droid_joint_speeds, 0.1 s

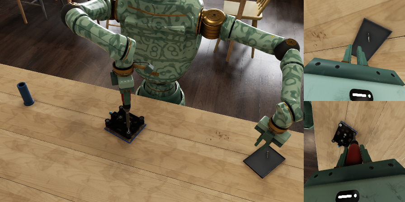R joints 122 5 -99 71 -104 108 -90, 541 12 253, -1 1 -100, 87 50 0, 34. L joints 84 82 -84 84 -110 92 125, 449 533 64, 0 -15 -99, 47 87 -13, 16. Torso joints 238. Base. Camera 1168 294 917, -68 -20 -71, -30 95 2

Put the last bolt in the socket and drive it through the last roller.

[-0.01, 0.00, 0.00, 0.00, 0.00, -0.01, 0.00, 1.00, 0.20, 0.01, -0.31, -0.11, -0.23, -0.15, 1.12, 0.90, 0.005, 0.000, 0.000, 0.00]
